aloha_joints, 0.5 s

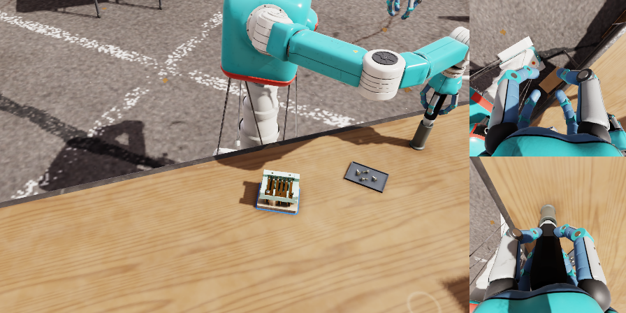R joints 84 51 -72 81 -87 90 -14, 543 -237 154, 0 0 -100, -48 -88 0, 27, tips 0 -21 123, 21 0 123, 0 20 122, -19 0 123. L joints 116 48 -90 99 -63 83 90, 436 106 274, 1 2 -100, 95 32 2, 41, tips 0 27 123, 27 0 123, 0 -27 123, -28 0 123. Torso joints 383. Base. Camera 156 -1275 922, -14 68 -72, 98 21 1
[2.030, 0.833, -1.577, 1.720, -1.105, 1.444, 1.563, 0.32, 0.000, 0.027, 0.123, 0.027, 0.000, 0.123, 0.000, -0.027, 0.123, -0.028, 0.000, 0.123, 1.465, 0.896, -1.252, 1.422, -1.526, 1.565, -0.245, 0.21, 0.000, -0.021, 0.123, 0.021, 0.000, 0.123, 0.000, 0.020, 0.122, -0.019, 0.000, 0.123, 0.383, 0.000, 0.000, 0.000]

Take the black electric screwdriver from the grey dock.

[2.030, 0.834, -1.577, 1.722, -1.105, 1.444, 1.564, 0.33, 0.000, 0.028, 0.123, 0.026, 0.000, 0.123, 0.000, -0.028, 0.122, -0.028, 0.000, 0.123, 1.593, 0.914, -1.201, 1.367, -1.447, 1.705, -0.261, 0.10, 0.000, 0.004, 0.108, -0.012, 0.000, 0.100, 0.000, -0.011, 0.101, 0.014, 0.000, 0.099, 0.384, 0.000, 0.000, 0.000]
